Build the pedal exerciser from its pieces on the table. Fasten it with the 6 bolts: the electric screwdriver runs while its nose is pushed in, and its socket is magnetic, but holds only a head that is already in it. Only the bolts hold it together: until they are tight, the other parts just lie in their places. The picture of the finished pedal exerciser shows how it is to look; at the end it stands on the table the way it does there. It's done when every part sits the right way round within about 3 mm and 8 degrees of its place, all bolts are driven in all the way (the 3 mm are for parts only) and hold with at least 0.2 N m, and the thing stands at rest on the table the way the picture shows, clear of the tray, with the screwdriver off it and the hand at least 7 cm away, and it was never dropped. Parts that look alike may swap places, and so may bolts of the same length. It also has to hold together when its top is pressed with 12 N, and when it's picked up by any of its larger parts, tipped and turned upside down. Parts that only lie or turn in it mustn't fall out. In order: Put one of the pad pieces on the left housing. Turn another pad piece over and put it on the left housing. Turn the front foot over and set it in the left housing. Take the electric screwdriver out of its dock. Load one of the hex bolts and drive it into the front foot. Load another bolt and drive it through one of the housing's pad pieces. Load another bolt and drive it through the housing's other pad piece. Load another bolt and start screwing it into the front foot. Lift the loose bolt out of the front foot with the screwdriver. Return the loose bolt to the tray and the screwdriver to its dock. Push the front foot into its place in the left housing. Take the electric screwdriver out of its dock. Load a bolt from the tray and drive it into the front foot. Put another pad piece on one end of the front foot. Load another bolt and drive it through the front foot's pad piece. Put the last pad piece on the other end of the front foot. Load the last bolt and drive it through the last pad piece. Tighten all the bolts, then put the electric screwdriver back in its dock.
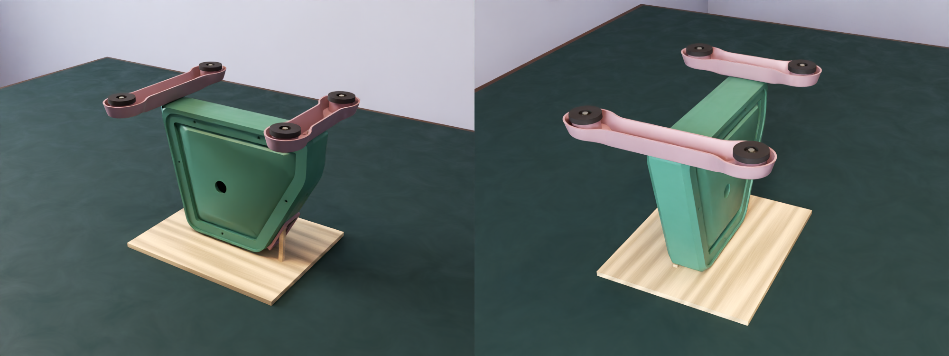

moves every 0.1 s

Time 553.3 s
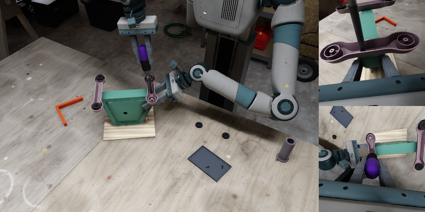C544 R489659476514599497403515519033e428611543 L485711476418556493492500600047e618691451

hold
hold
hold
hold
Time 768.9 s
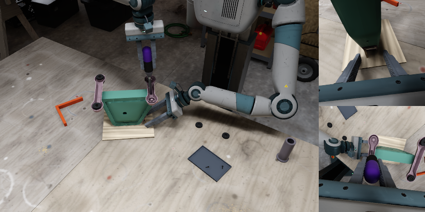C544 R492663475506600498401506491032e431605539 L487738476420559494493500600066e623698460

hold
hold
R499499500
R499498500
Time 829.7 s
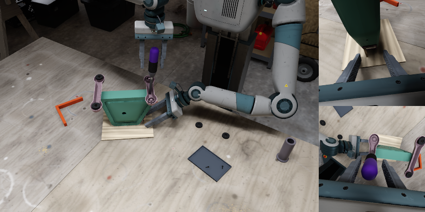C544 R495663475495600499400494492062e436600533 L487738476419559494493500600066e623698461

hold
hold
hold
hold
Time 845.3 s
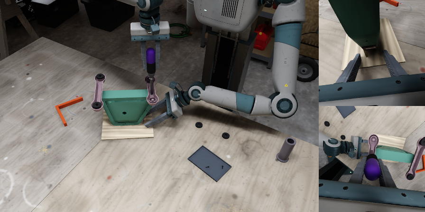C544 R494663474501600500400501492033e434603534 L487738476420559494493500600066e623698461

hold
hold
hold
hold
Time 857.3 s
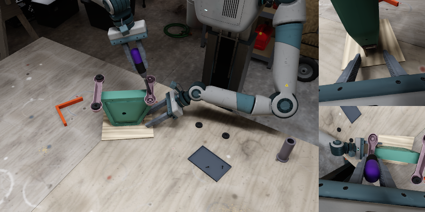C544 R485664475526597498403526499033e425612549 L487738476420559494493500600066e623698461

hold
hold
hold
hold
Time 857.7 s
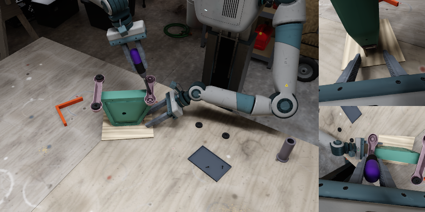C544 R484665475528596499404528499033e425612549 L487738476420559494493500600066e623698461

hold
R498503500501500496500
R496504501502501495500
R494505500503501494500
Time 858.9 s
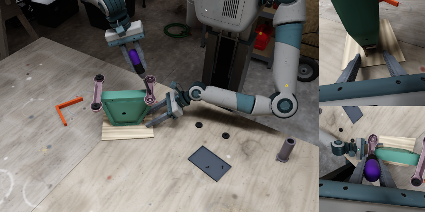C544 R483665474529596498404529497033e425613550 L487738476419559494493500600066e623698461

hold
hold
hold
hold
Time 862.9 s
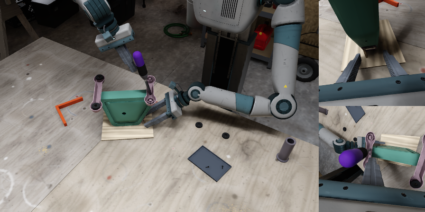C544 R478667475539592500408539498000e423617554 L486738476419559494493500600066e624699462

hold
hold
hold
hold
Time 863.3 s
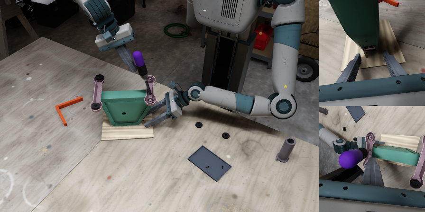C544 R478667475539592501408539498000e423617554 L486738476419559494493500600066e624699462

hold
hold
hold
hold
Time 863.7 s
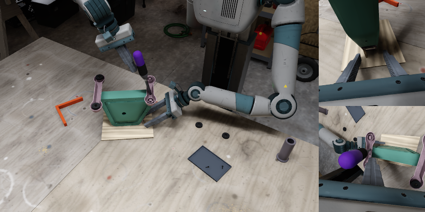C544 R478667475539592501408539498000e423617554 L486738476419559494493500600066e624699462

hold
hold
hold
hold
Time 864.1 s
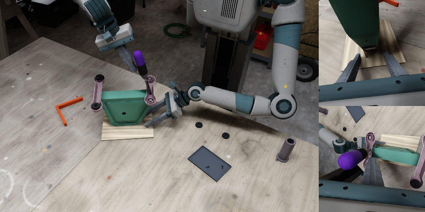C544 R478667475539592501408539498000e423617554 L486738476419559494493500600066e624699462

hold
hold
hold
hold
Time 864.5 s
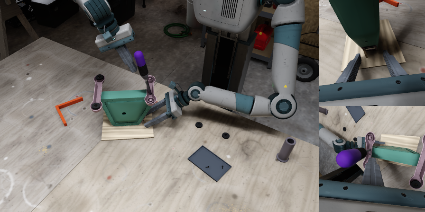C544 R478667475539592501408539498000e423617554 L486738476419559494493500600066e624699462

hold
hold
hold
hold
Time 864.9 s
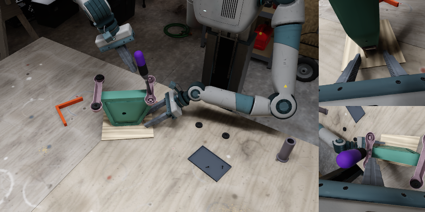C544 R478667475539592501408539498000e423617554 L486738476419559494493500600066e624699462

hold
hold
hold
hold
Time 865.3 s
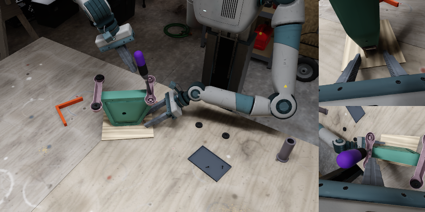C544 R478667475539592501408539498000e423617554 L486738476419559494493500600066e624699462

hold
hold
hold
hold
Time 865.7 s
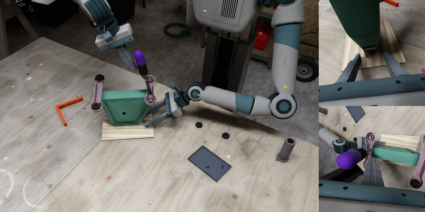C544 R478667475539592501408539498000e423617554 L486738476419559494493500600066e624699462

hold
hold
hold
hold
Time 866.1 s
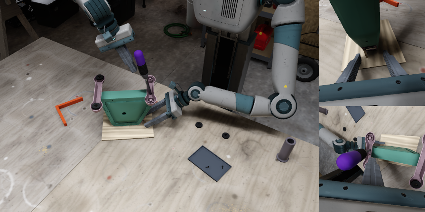C544 R478667475539592501408539498000e423617554 L486738476419559494493500600066e624699462

hold
hold
hold
hold
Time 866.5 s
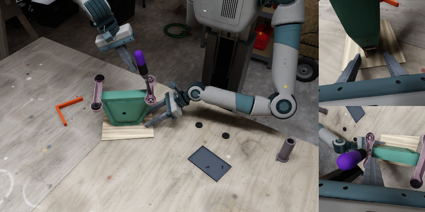C544 R478667475539592501408539498000e423617554 L486738476419559494493500600066e624699462

hold
hold
hold
hold
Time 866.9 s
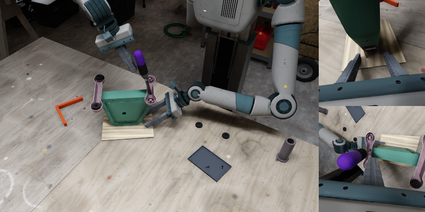C544 R478667475539592501408539498000e423617554 L486738476419559494493500600066e624699462

hold
hold
hold
hold
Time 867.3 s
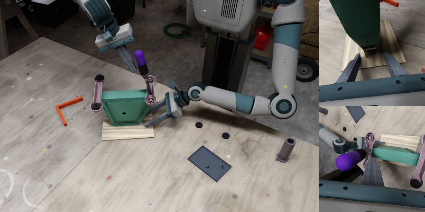C544 R478667475539592501408539498000e423617554 L486738476419559494493500600066e624699462

hold
hold
hold
hold
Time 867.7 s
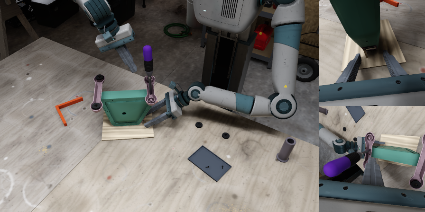C544 R478667475539592501408539498000e423617554 L486738476419559494493500600066e624699462

hold
hold
hold
hold
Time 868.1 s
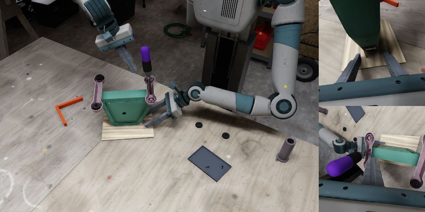C544 R478667475539592501408539498000e423617554 L486738476419559494493500600066e624699462

hold
hold
hold
hold
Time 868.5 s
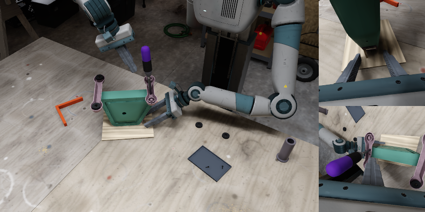C544 R478667475539592501408539498000e423617554 L486738476419559494493500600066e624699462

hold
hold
hold
hold
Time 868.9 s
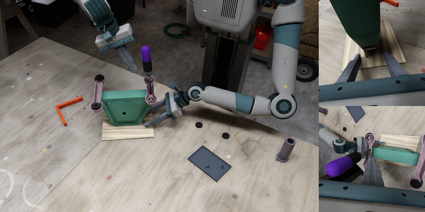C544 R478667475539592501408539498000e423617554 L486738476419559494493500600066e624699462

hold
hold
hold
hold
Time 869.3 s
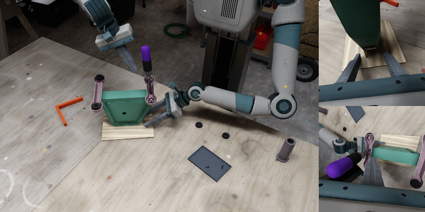C544 R478667475539592501408539498000e423617554 L486738476419559494493500600066e624699462

hold
hold
hold
hold
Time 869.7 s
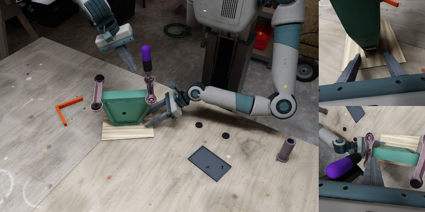C544 R478667475539592501408539498000e423617554 L486738476419559494493500600066e624699462

hold
hold
hold
hold
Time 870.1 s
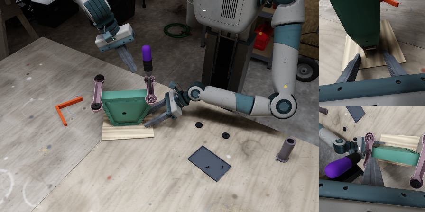C544 R478667475539592501408539498000e423617554 L486738476419559494493500600066e624699462

hold
hold
hold
hold
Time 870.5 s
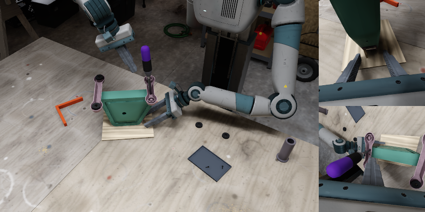C544 R478667475539592501408539498000e423617554 L486738476419559494493500600066e624699462

hold
hold
hold
hold
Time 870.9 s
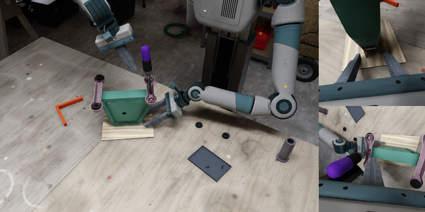C544 R478667475539592501408539498000e423617554 L486738476419559494493500600066e624699462

hold
hold
hold
hold
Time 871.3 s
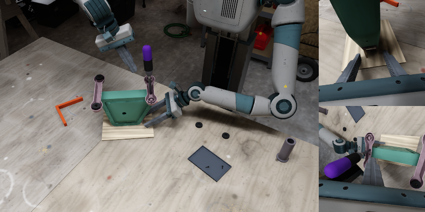C544 R478667475539592501408539498000e423617554 L486738476419559494493500600066e624699462

hold
hold
hold
hold
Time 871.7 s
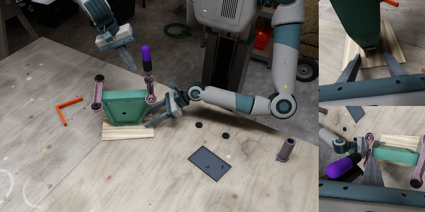C544 R478667475539592501408539498000e423617554 L486738476419559494493500600066e624699462

hold
hold
hold
hold
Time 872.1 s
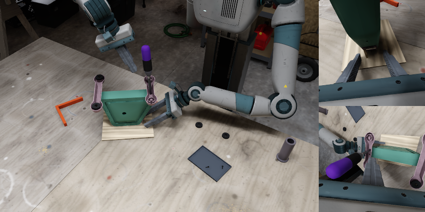C544 R478667475539592501408539498000e423617554 L486738476419559494493500600066e624699462

hold
hold
hold
hold
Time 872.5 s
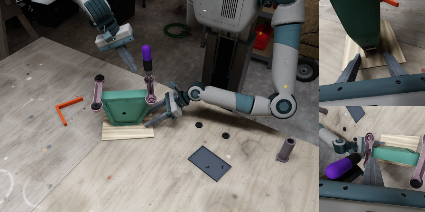C544 R478667475539592501408539498000e423617554 L486738476419559494493500600066e624699462

hold
hold
hold
hold
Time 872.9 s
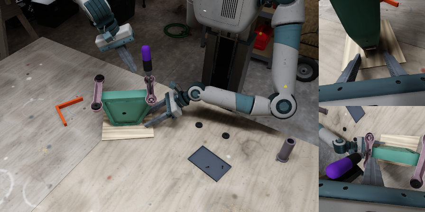C544 R478667475539592501408539498000e423617554 L486738476419559494493500600066e624699462

hold
hold
hold
hold
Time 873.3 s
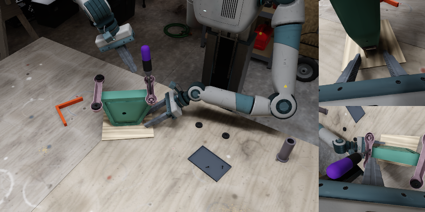C544 R478667475539592501408539498000e423617554 L486738476419559494493500600066e624699462

hold
hold
hold
hold
